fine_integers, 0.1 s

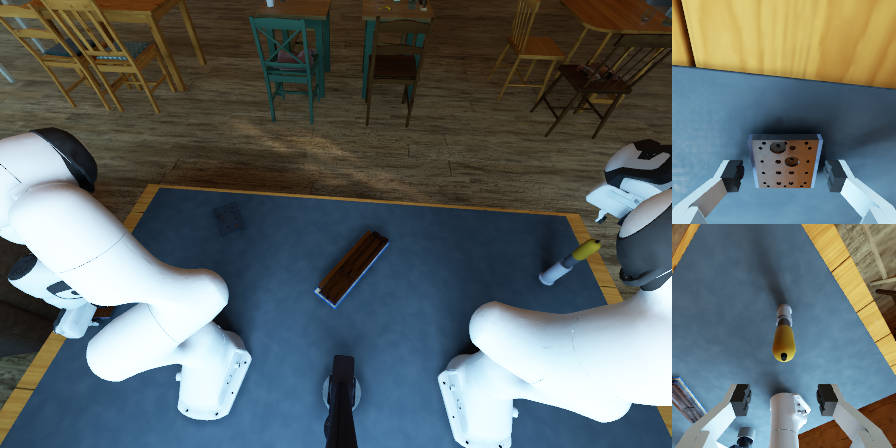R 405 -673 302, 0 0 -100, -67 -74 0, 58. L 157 768 22, 0 1 -100, 99 10 0, 71. Camera -87 7 904, 58 5 -81, 9 -100 0
40518,-67317,30227,-29290,11302,46,5798,15677,76799,2205,-20992,-23312,-81,7068

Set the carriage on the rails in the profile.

40498,-67324,30260,-29290,11306,40,5797,15683,76799,2005,-21007,-23304,-91,7068
